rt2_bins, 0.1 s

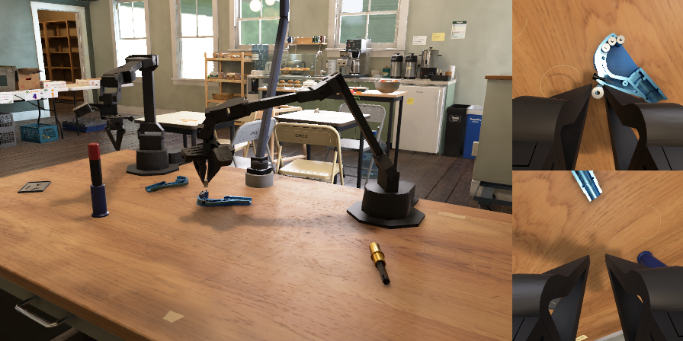R 366 -308 167, 1 0 -100, 53 85 0, 19. L 305 4 92, -12 -22 -97, -89 46 0, 13. Camera 1244 776 450, -81 -52 -26, -54 84 0

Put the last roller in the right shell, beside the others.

0 128 128 128 128 128 128 184 120 119 127 128 128 128 243
